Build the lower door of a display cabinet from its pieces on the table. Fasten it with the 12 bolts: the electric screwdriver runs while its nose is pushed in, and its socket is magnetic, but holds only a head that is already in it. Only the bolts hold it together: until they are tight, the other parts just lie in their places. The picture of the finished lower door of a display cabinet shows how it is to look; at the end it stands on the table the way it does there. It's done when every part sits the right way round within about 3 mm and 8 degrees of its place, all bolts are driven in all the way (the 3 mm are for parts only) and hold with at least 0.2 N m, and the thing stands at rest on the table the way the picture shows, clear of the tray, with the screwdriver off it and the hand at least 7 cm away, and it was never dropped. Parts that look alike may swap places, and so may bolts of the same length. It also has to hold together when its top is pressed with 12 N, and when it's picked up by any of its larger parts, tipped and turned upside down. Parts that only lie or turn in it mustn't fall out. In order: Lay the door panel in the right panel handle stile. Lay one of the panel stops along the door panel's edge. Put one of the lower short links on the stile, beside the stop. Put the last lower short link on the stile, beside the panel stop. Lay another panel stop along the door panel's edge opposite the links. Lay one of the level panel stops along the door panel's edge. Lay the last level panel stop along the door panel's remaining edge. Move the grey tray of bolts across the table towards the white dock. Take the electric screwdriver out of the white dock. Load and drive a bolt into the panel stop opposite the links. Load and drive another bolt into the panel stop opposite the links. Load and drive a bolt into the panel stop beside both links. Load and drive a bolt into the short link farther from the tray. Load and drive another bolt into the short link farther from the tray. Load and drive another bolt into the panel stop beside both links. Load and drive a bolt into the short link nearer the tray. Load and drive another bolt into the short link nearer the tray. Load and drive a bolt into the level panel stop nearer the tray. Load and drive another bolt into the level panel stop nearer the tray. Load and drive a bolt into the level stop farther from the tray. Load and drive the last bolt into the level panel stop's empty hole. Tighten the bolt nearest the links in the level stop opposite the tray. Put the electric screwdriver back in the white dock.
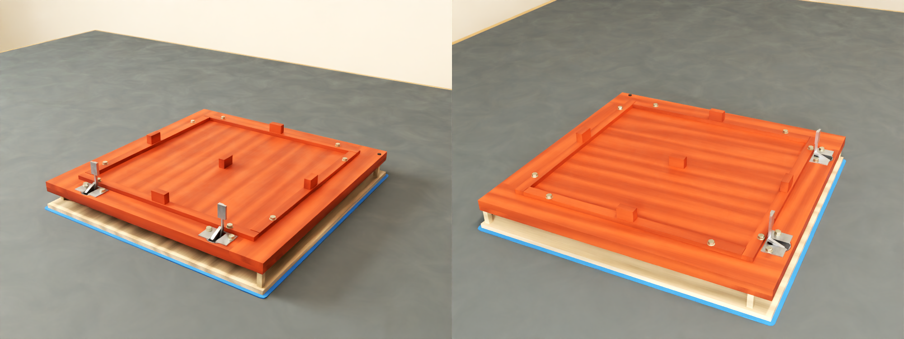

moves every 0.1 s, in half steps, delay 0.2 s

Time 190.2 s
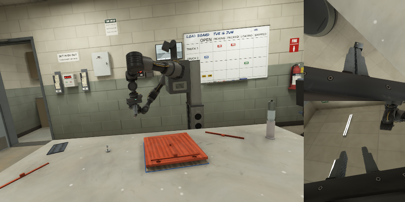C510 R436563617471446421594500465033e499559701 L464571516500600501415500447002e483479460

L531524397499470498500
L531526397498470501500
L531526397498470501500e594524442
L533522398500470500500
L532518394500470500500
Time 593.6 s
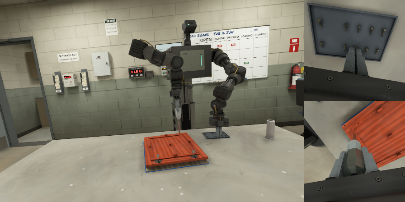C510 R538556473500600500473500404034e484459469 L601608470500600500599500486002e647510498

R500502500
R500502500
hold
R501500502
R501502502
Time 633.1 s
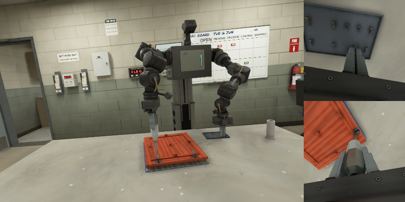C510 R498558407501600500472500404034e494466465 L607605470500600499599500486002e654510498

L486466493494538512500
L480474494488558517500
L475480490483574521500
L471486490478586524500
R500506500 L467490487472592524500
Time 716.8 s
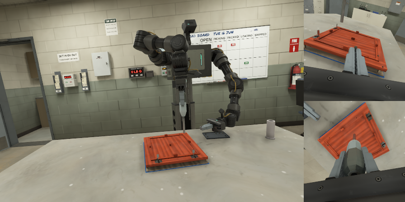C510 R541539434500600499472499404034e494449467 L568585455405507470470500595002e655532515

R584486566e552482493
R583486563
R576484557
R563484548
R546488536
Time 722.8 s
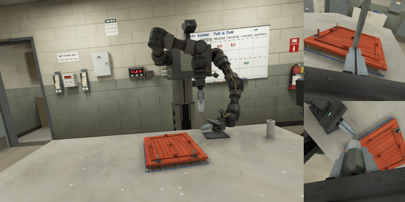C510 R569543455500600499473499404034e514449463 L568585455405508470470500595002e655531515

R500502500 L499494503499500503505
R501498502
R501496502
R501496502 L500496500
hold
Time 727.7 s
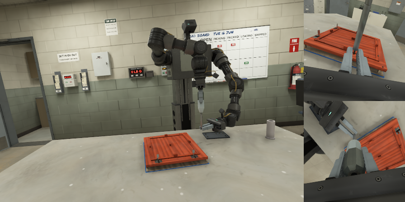C510 R569543455500600500472500404034e513450463 L568584455405507470470500595010e655531514

hold
L503500501500500500505
R498494501 L509498505
R497490499 L517498508
R493486494 L525498510507500501500
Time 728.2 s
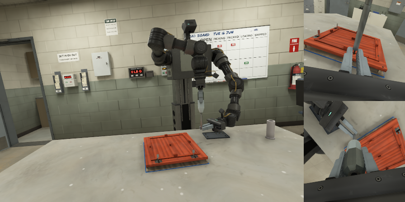C510 R569543455501600500473500404034e513450463 L568584455405507470469500595010e656531514

R485482483 L531502514520498500500
R478484464 L535504517537496498514
R470492446 L532502516555492498503
R458504429e481500502 L526504517574486498495
R451512419 L520506515588480498500
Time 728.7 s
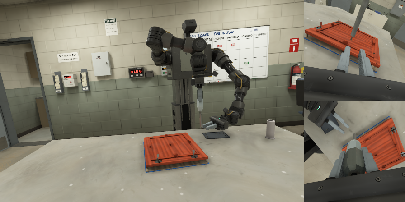C510 R565540448500600500473500404034e510448464 L575585458406515469466477591020e668525511

R448518414 L517508516594476498500
R450518413 L518508518596470497496
R454516411 L520508519593464496500
R454512411 L520508519593460496497e528470489
R458512420 L522506518590454495500
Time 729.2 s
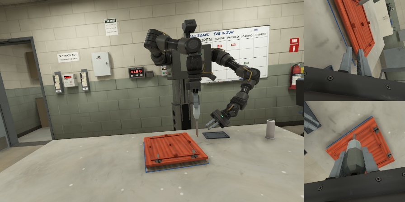C510 R553544428501600500472501404034e508451464 L580587462413539470451425543011e679517509

R466510434 L519506517586448495500
R476508454 L519506517583442494500e508482494
R486504471 L521508521581440493500
R494498487 L523506520578434492500
L522506518574430489503
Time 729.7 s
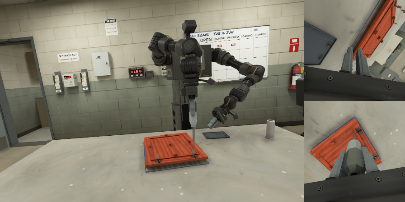C510 R544548411501600500472500404034e515456462 L585589466428565475449426456009e684512507

L519506517570426489503
L519504517565422487503e475494485
L522506518562420486503
L524504517557416484503
L522504518551414482503
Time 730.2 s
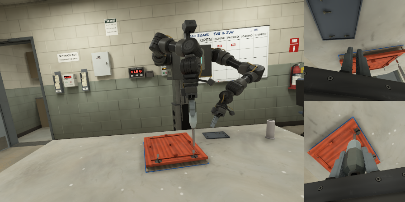C510 R544548410500600500472500404034e516457462 L591590471452586483502481402009e680510505

L522504518546410480497e453500485
L523504520541408478500
R500498500 L521504521536408478500
L521504521531406476505e443486478
L520506519525412477500e442458466
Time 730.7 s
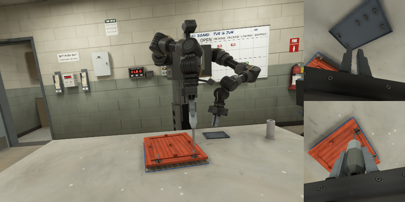C510 R544548410500600500472500404034e516457462 L598591476478597491574511433011e669511502

L518514516518422478500e443456469
L515522513514438482500
L510526511509458487500
L506526508505474491500
L504524505
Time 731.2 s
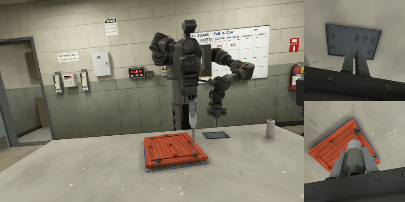C510 R543548410500600500472500404034e516457462 L602595480498600499600502490007e658507497

L503518501
L501508502500500500500
hold
hold
hold
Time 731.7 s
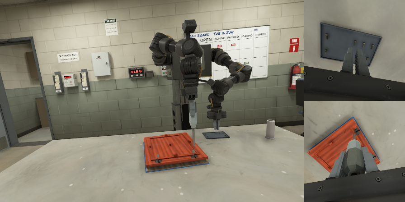C510 R544548410500600500472500404034e516457462 L602599480500600500600500495007e656509498

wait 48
L500500500
R499504503 L500506500
R498514505 L500512500
R498524505 L501522502
R496528502 L498530501
R497522499 L498532501500502500500
R500514500 L500526500
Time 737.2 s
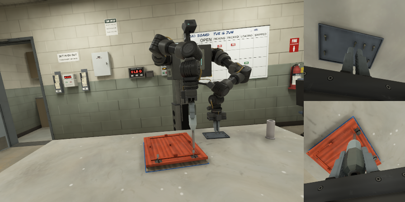C510 R543553411500600500472500404034e516460462 L602604480500600500600500495007e655511499

R501506502 L501518502
L501510502
hold
hold
L501500502500500500497
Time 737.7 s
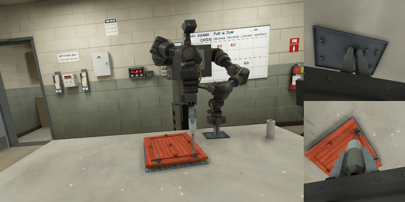C510 R543555411500600500472500404034e516462462 L602608480500600500600500494007e653513500

hold
hold
hold
hold
hold
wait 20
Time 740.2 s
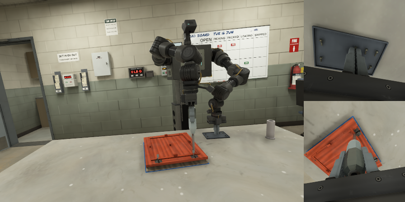C510 R543555411500600500472500404034e516462462 L602608480500600500600500494002e653513500

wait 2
R500498500
R500500500
hold
R503500501
R503502501
R501502502
R500502500
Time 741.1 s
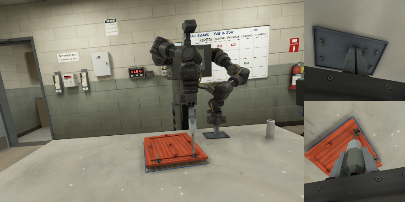C510 R543556411500600500472500404034e517463462 L602608480500600500600500494002e653513500

hold
R501500502
R501500502
R501502502
R500502500
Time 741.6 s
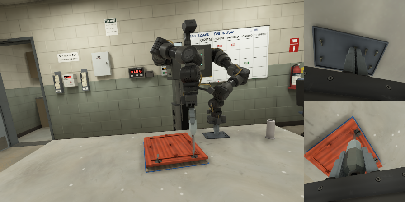C510 R543557411500600500472500404034e517463462 L602608480500600500600500494002e653513500

R500502500
R500502500
R501504502
R500498500
hold
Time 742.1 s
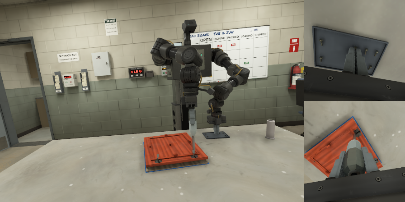C510 R543558411500600500472500404034e517464462 L602608480500600500600500494002e653513500

hold
hold
hold
hold
hold
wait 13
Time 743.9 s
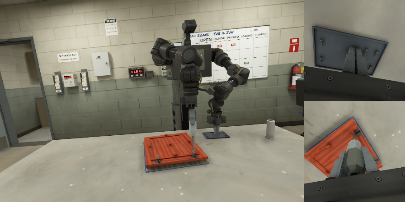C510 R543558410500600500472500404034e517464462 L602608480500600500600500494002e653513500

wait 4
L500498500
R501500502 L500492500
R503504501 L500484500
R501506502 L499474498498504501500
R500508500 L496468497497512504500
R500508500 L492464493497526508500
R500508500 L487466491494540512500
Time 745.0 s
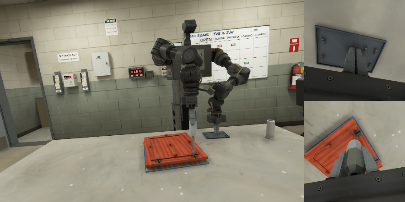C510 R543558411500600500472500404034e517464462 L602604480499600499600501492002e655511499

L482472484488560517500
L477482484482578522500e544478495
L474490482476588525500
R500508500 L471492481472592524500
L470492479465594523500
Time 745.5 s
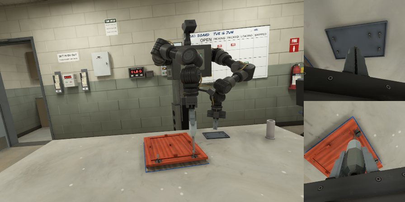C510 R543559411500600500472500404034e517464462 L597597477484598493583510445002e665505498

L472492478457594522500e538484502
L470492479454590520500
L470492479449588518500
L470492479441586517500
L473490480439582516500
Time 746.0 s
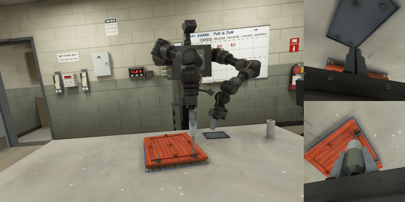C510 R543559411500600500472500404034e517465462 L590595472456589485514490401002e673503498

L473490480434578514500e511500504
R498508501 L473490480428574512500
L473490480424572512500
L473490480421566511500e503532516
L473490480416562509500e505546524
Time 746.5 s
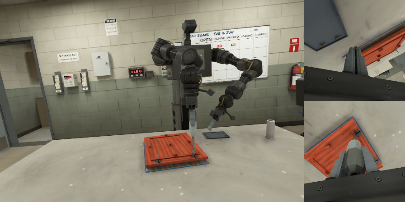C510 R543559411500600500472500404034e517465462 L583592467435573478459442430002e675503499

R500508500 L474490479413556508500
L476488478410550507500e491546524
L474488479408546506500e486550527
R500506500 L474488479404540503500
L475490481402536502500
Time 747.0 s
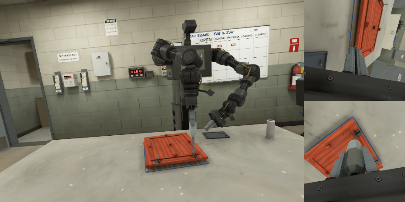C510 R543559411500600500472500404034e517465462 L576589462416546472448418523002e674515505

L474488482402530502500e457552527
L476488483404524503500
R500506500 L481488487415518503500
R500508500 L484490490428512503500
L489494490450508502500
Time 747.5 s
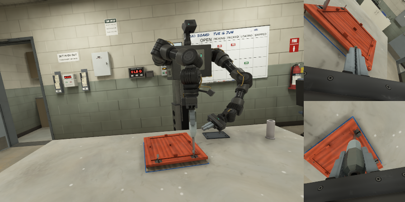C510 R543559411500600500472500404034e518465462 L570586457407518469465469588002e662526511

L494496492468504502500
L497496495483500501500
hold
hold
hold
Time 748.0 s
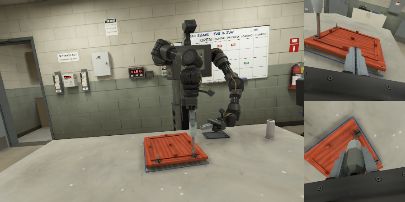C510 R543560411500600500472500404034e518465462 L568584455405507470470501595002e655532515

hold
R498508501
hold
hold
hold
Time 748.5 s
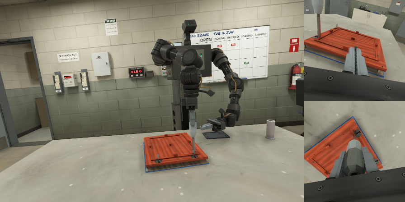C510 R543560411500600500473500404034e517465462 L568584455405507470470501595002e655532515

hold
hold
R500508500
hold
hold
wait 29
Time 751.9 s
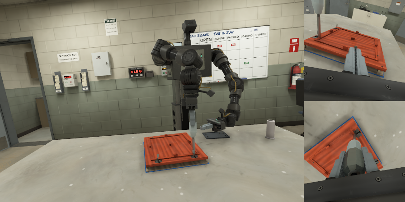C510 R543560411500600500472500404034e518465462 L568584455405507470470501595002e655532515

hold
hold
hold
hold
hold
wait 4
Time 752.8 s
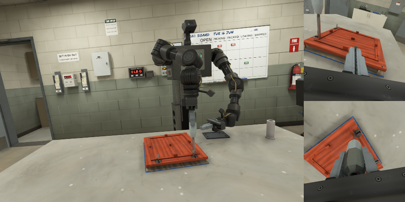C510 R543560411500600500472500404034e518465462 L568584455405507470470501595002e655532515

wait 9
R500504500
R501500502
R500488500
R498474501
R499456503
R503440507
R511438519
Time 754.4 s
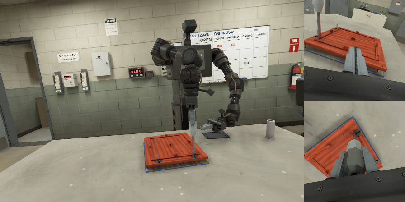C510 R543558411500600500472500404034e517464462 L568585455405507470470500595002e655532515

R518444533
R530454554
R540464574
R547468586e477470507
R550470591
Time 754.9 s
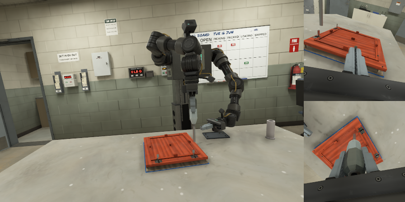C510 R548543419500600499472499404034e509452463 L568584455405507470470500595002e655532515

R554472592
R557476592e513468505
R555474589e523460507
R552474586
R542476571
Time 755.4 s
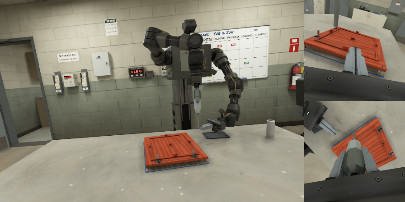C510 R560537440500600499472499404034e508447464 L568584455405507470470500595002e655532515

R528482551
R516490528
R505496511
hold
hold
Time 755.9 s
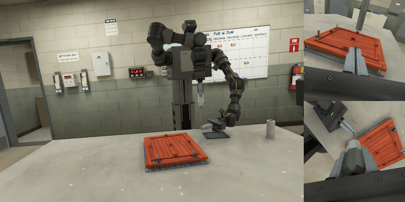C510 R569533455500600499473499404034e512442465 L568584455405507470470501595002e656532514

hold
hold
hold
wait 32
R501502502
R499512503
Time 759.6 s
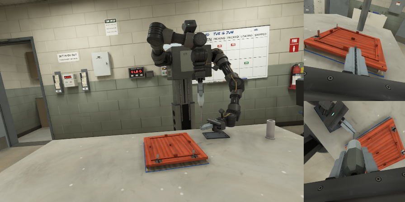C510 R569533455500600500472500404034e512442465 L568584455405507470470500595002e656532514

R497524504
R497532504e504518494
R498534501
R501526502
R500516500
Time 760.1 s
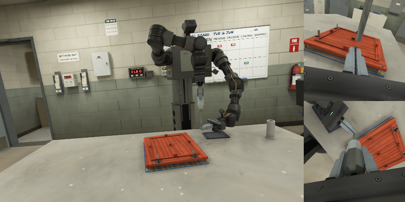C510 R569539456500600500473500404034e513445464 L568584455405507470470500595002e655532514

R501508502
R501508502
R499512503
R498512501
hold
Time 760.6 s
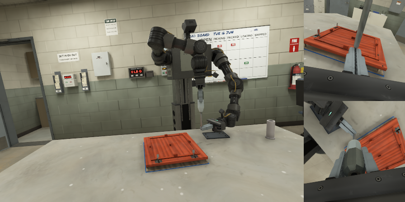C510 R569543456500600500473500404034e513449463 L568585455405507470470500595002e654532515

R500504500
R500502500 L500494500498500501497
R500498500
R501496502
R501496502 L500496500501500502505
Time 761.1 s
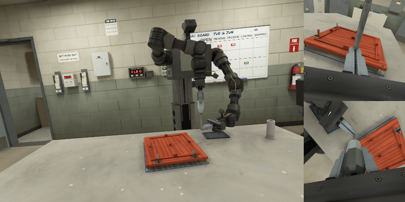C510 R568543455500600500473500404034e513449463 L568585455405508470470501595002e655531515

hold
hold
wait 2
R499500503
hold
hold
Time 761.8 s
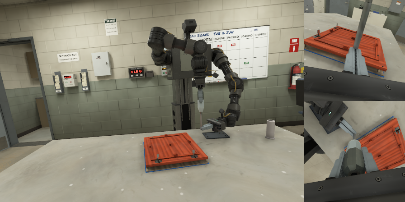C510 R568542455500600499473499404034e513449463 L568585455405507470470500595002e655531515

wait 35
L501498502498500501514
L501498502498500501506
hold
L500498500
hold
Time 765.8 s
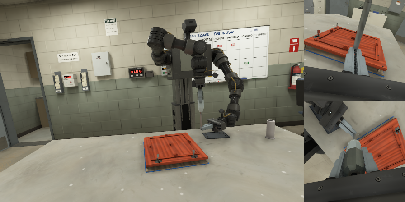C510 R568543455500600499473499404034e513449463 L568585455405507470470501595006e654532515

hold
R501498502 L503498501
R501494502 L510496502
R498490496 L519496507504500500500
R490486487 L527498510512500501500
R482484471 L533500513525498501500
R469490453 L534500515544494499500
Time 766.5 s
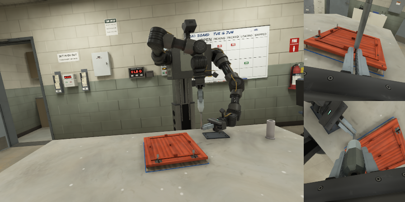C510 R568542455501600500472500404034e512448463 L570584456405508470470499595006e659530514

R458498434 L532502516564488499500
R450508418e481502502 L528508518581484497500
R446512410 L526510517590480499500
R447510408 L524508517597474498500
R446512410 L524508517598468498500
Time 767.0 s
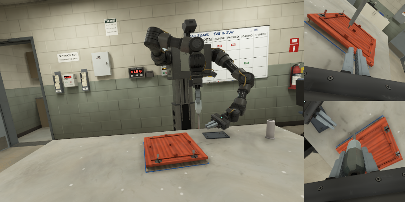C510 R558542439500600500472500404034e508448464 L578585459408524469461452579006e675520510

R446514408 L524506517596462497500
R445516411 L524508517594456498500e529470491
R450520418 L524508517591452497500
R459526433 L524506517589446496500
R472530456 L526504517585440493500
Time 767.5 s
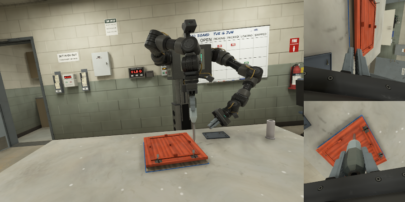C510 R546545418501600501472501404034e510453463 L584587463417548471448415510006e684514509

R487532477 L526506518582436492500
R497530493 L525506519578432492500
R502524499 L523506520575428491500e490490489
R501516502 L525506519570424489500
R500508500 L526504518565420487500
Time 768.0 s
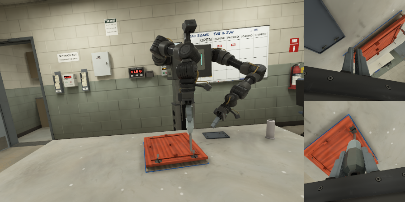C510 R539554407500600500472500404034e517462462 L591589468437574477469448420006e686510507

L527506520562418486500
L527506520557414484500e468498484
L528506518551412482500
L528506518546408480500
L526504518542406480500
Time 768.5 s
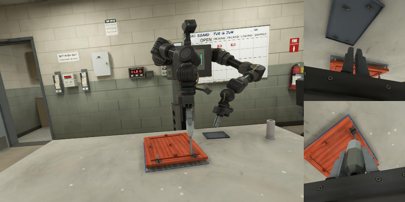C510 R539557407500600500472500404034e517464462 L597591473458589484527496404006e682510505

L525504519536404478500e448502485
L525504519531404476500e445478473
L524508517524410475500e445464468
L521516517518422478500e450472475
L516522515514438482500e459486484
